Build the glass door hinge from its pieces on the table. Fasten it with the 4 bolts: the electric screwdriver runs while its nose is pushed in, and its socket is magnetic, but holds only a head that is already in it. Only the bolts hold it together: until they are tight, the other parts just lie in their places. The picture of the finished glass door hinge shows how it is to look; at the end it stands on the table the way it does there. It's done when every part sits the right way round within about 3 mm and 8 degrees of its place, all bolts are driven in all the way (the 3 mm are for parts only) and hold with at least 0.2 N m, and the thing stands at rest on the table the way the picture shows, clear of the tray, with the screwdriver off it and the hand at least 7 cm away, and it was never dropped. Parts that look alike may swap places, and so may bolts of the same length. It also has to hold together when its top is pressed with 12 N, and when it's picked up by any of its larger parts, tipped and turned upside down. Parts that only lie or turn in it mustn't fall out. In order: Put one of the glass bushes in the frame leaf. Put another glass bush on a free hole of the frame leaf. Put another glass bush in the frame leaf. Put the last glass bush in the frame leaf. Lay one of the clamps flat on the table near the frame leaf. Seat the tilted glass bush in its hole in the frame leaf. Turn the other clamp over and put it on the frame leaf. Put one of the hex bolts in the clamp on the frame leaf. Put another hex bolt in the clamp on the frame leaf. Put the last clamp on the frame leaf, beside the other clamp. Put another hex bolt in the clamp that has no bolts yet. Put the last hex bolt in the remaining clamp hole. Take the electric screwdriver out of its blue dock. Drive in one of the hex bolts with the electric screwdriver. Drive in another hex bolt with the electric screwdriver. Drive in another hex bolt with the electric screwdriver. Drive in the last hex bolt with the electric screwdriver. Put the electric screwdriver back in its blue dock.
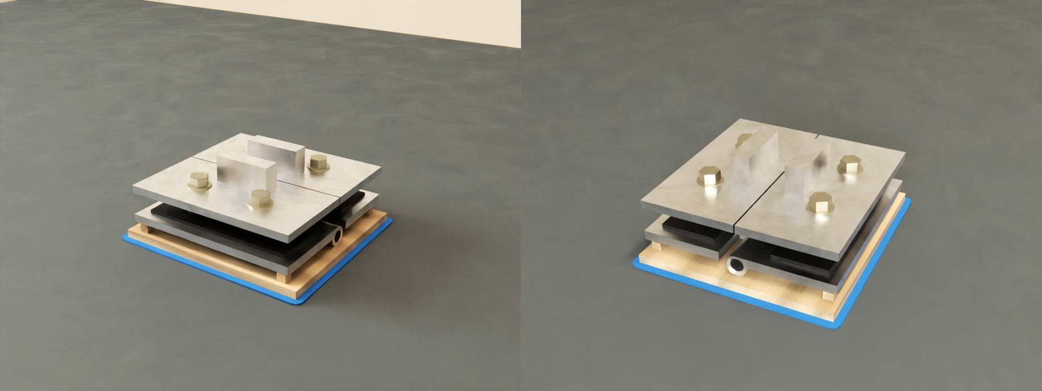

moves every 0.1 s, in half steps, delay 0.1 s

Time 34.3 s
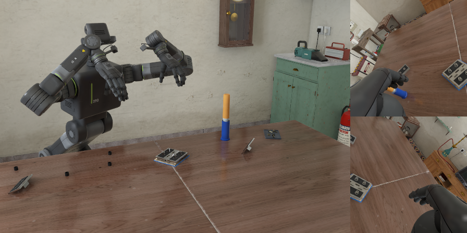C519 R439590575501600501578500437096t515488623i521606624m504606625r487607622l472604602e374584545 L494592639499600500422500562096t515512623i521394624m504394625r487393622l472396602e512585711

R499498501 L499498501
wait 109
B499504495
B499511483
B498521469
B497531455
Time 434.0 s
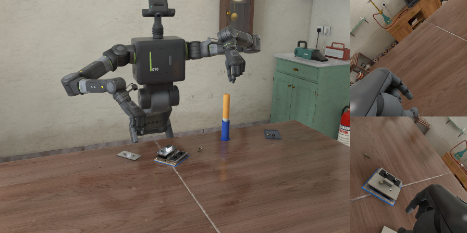C519 R456636592502600500581498441017t515524625i515569625m506544574r491540566l479539560e374595650 L564588628499600500466500594007t515469624i516437625m506457574r490460566l479461559e607558715

R409482476502508500500 L411504448500452500500
R415482477500506500500e461468528 L418514455500458500500e424480401
R424484482500506500500 L435530464500466500500
R435484488500506500500 L454542473498472500500
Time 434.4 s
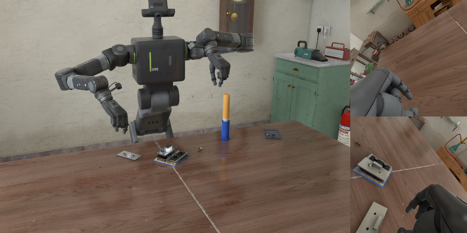C519 R435633586502600501577499437017t515524625i515569625m506544574r491540566l479539560e363587657 L545591616499600501436499577007t515469624i516437625m506457574r490460566l479461559e589553689

R453488493 L470558483498480500500
R466490497 L477566490500486500500
R480494501 L481570493500490500500
L483572493500490500500e481532479
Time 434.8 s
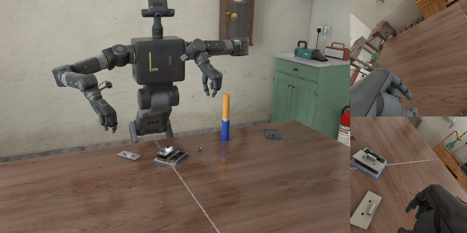C519 R427631585502600501576499436017t515524625i515569625m506544574r491540566l479539560e360585660 L539604613500600500428500569007t515469624i516437625m506457574r490460566l479461559e583559682

R500496502500502500500 L484572496500490500500
R502496502 L487574494500490500500
L487576494498490500500
L487576494498490500500e476538482
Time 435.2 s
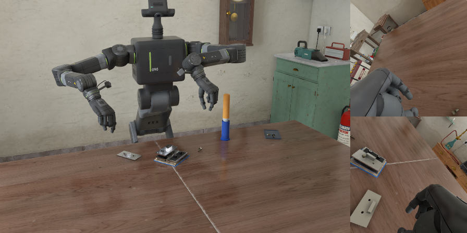C519 R427631585502600501576499435017t515524625i515569625m506544574r491540566l479539560e360585661 L536620611500600500423500563007t515469624i516437625m506457574r490460566l479461559e579567678

L483574493500490500500
L483572493500490500500
L481574493500490502500
L483574489498490502500
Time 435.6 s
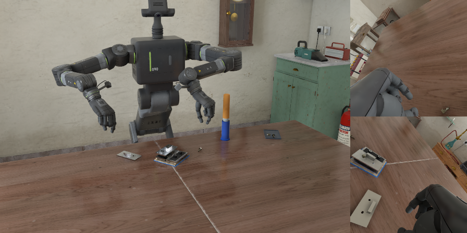C519 R427631585502600501576499435017t515524625i515569625m506544574r491540566l479539560e360585661 L533633610500600500419500558007t515469624i516437625m506457574r490460566l479461559e575573675

L487570490498492500500e468536485
L489562494500492500500
L488546496500494500500
L492530499498496500500
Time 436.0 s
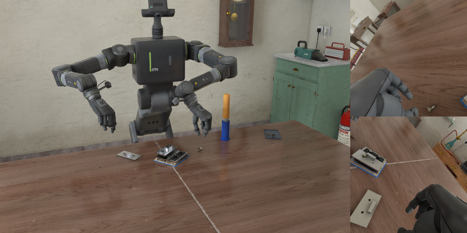C519 R427631585502600501576499435017t515524625i515569625m506544574r491540566l479539560e360585660 L530648607499600500415499553007t515469624i516437625m506457574r490460566l479461559e569581672

L496514499498498500500
hold
hold
hold
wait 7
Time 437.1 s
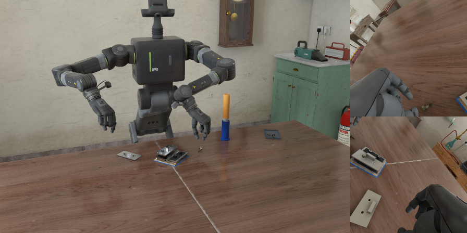C519 R427631585502600501576499435017t515524625i515569625m506544574r491540566l479539560e360585660 L529651607500600500415500552007t515469624i516437625m506457574r490460566l479461559e566584671

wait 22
L502502502
L501506504
L501516504
L500524502
L500532502500502500500
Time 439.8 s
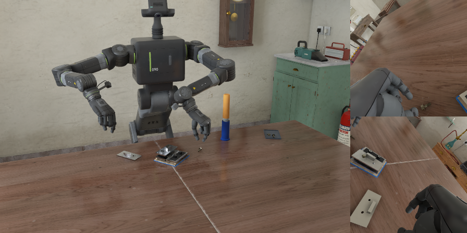C519 R427631585502600501576499435017t515524625i515569625m506544574r491540566l479539560e360585660 L529653607500600500415500552007t515469624i516437625m506457574r490460566l479461559e566585672

L502534502
L502534502
L501528504
L499522504e494508499
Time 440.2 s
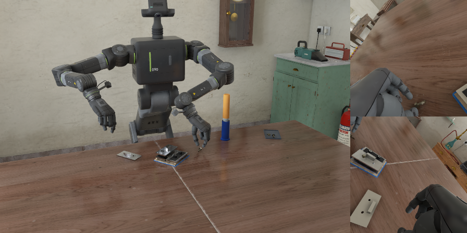C519 R427631585502600501576499435017t515524625i515569625m506544574r491540566l479539560e360585660 L529660607500600500415500553007t515469624i516437625m506457574r490460566l479461559e565589672

L502514502
L500510500
L502508502
hold
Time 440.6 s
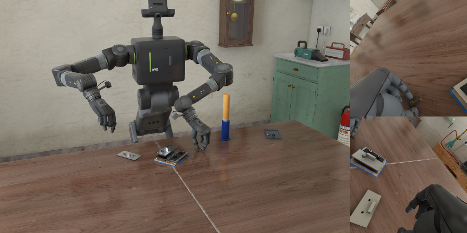C519 R427631585502600501576499435017t515524625i515569625m506544574r491540566l479539560e360585660 L529664607500600500415500553007t515469624i516438625m506457574r490460566l479461559e564591672

L502500502
Lt500498500i500502500
Lt500495500i500504500
hold
Lt500496500i500505500
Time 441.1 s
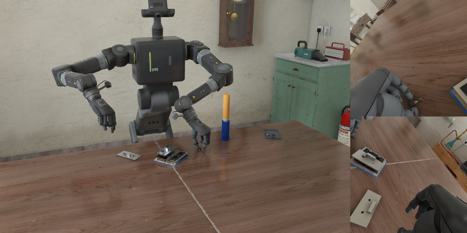C519 R427631585502600501576499435017t515524625i515569625m506544574r491540566l479539560e360585660 L529664607500600500415500553003t515466624i516439626m506457574r490460566l479461559e564591672

Lt501500500i500506500
Lt500499499i500502499
L499502504t501497499i501503498m500500498r500500498l500500499
Lt500495499i501504498m500500497l500500498
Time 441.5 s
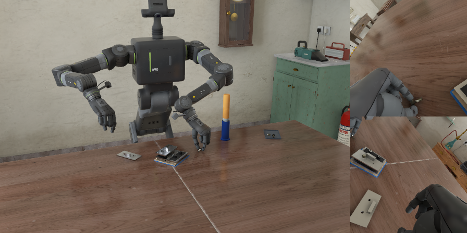C519 R427631585502600501576499435017t515524625i515569625m506544574r491540566l479539560e360585660 L529664607500600500415500553001t515465624i516440626m506457574r490460566l479461559e564591672

Lt500496500r500500497
Lm500500498l500500498
Lt500498500r500499498
Lm500500499
